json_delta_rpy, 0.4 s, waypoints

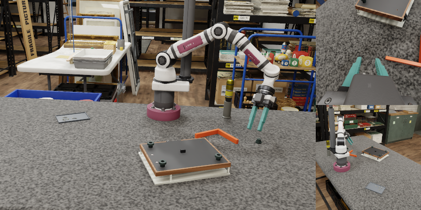R 321 379 90, 47 -29 -84, -73 -66 -19, 38. Camera 1596 27 608, -94 -3 -33, -5 100 4

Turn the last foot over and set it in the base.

{"arm": {"position": {"x": -51.3, "y": 43.5, "z": -15.2}, "rotation": {"roll": -15.7, "pitch": -3.6, "yaw": 5.6}}}
